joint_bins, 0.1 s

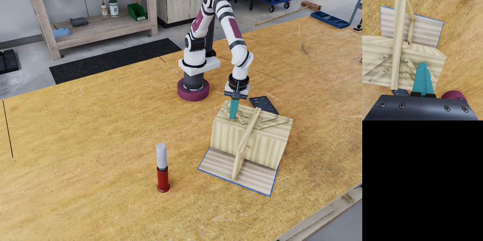R joints 12 28 91 -20 71 -163, 418 -92 187, 0 0 -100, -76 -65 0, 0. Camera 1007 -669 880, -64 38 -67, 50 86 1

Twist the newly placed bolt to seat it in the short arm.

128 128 128 128 128 128 1
